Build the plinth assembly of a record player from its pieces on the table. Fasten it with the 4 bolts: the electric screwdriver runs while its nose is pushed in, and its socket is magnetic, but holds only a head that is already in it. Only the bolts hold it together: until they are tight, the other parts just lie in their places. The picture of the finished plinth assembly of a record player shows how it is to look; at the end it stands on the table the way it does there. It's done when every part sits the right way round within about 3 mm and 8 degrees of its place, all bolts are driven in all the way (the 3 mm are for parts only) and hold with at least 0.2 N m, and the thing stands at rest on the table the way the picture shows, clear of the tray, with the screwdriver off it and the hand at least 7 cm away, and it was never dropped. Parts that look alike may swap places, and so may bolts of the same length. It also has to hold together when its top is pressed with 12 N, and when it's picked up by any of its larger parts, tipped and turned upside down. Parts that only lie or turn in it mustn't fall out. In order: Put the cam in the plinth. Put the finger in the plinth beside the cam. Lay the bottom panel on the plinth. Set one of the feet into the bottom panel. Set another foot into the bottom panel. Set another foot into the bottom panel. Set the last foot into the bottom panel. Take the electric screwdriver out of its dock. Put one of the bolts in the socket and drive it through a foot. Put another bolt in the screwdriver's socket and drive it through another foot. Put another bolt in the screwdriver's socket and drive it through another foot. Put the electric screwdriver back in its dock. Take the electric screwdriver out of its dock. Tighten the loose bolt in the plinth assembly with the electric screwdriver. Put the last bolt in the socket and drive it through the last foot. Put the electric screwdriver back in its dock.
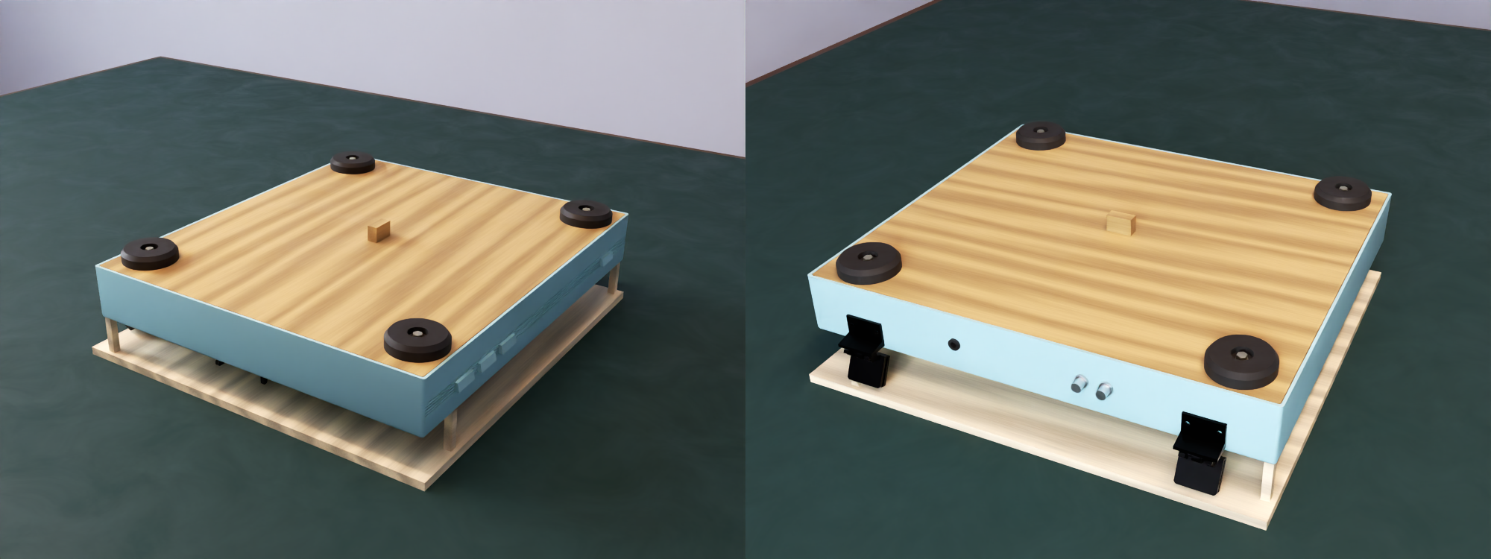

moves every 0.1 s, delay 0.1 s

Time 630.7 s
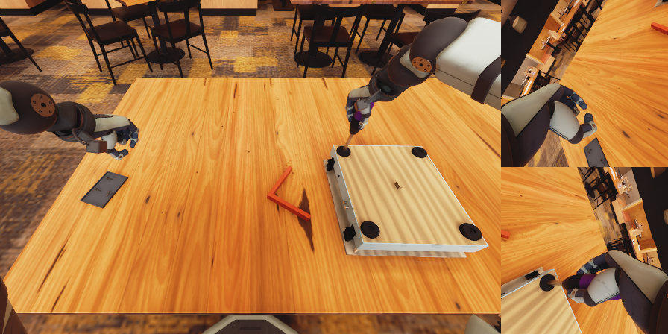C550 R572592362518598496475509596025t513515605i518553606m503553606r490546603e595532278 L436589331500600500474500403003t514472590i515449592m505464562r492466556e460507259 E500550

R499493498
hold
hold
R499499499t500521495
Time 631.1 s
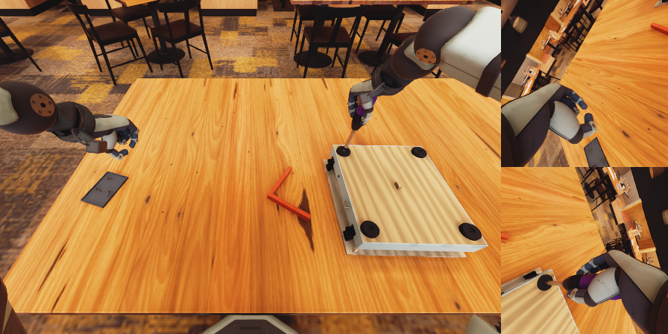C550 R572588363518598496475509596025t513515605i518553606m503554606r490546603e594531278 L436589331500600500474500403003t514472590i515449592m505464562r492466556e460507260 E500550

hold
hold
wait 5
R499496499
R499490499m501491496
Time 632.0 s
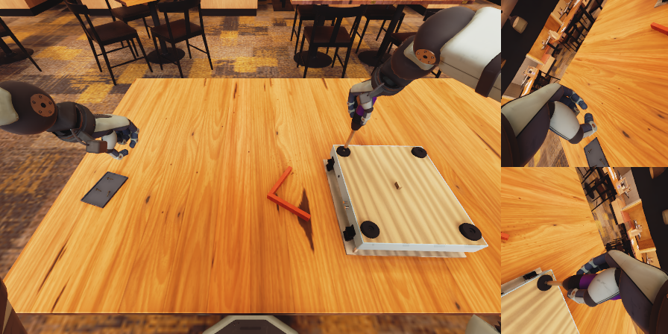C550 R572589363518598496475509596025t512515605i518553606m503554606r490546603e594531278 L436589331500600500474500403003t514472590i515449592m505464562r492466556e460507259 E500550

R499482498
R499472495500499500500
R500468488500498500500
R502474472500497500500
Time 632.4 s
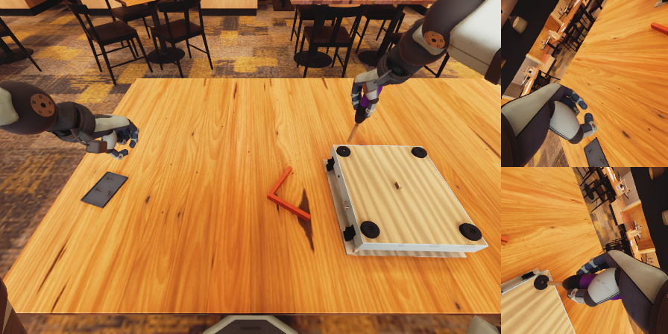C550 R572580362518598496474509596025t513515605i518553606m504553606r490546603e592528276 L436589331500600500474500403003t514472590i515449592m505464562r492466556e460507259 E500550

R504484459499496500500e522496474
R505489457499495500500
R504491464499495500500
R501493474499497500500
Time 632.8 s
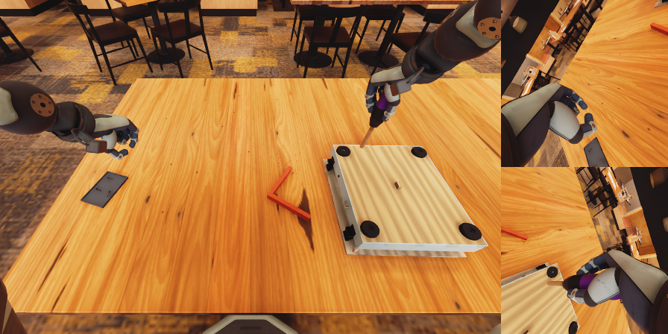C550 R574574347518598497468509594025t513515605i518553606m504553606r490546603e599526266 L436589331500600500474500403003t514472590i515449592m505464562r492466556e460507260 E500550

R499496483499498500500
R499497491
hold
hold
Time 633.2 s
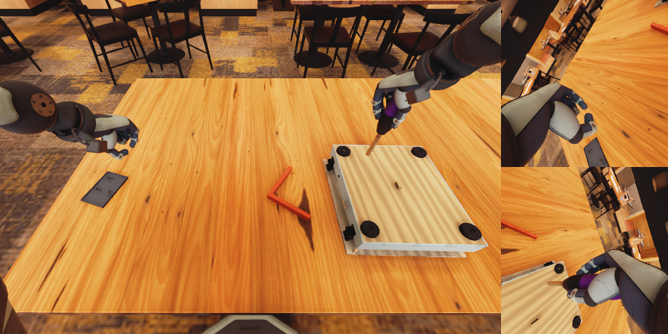C550 R574573341518598496466510593025t513515605i518552606m504553606r490546603e604526260 L436589332500600500474500403003t514472590i515449592m505464562r492466556e460507260 E500550

hold
hold
hold
hold
hold
hold
hold
hold
hold
hold
hold
hold
hold
hold
hold
hold
hold
hold
hold
Rt501521495
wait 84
L498500499500498500500
L496502499500495500500
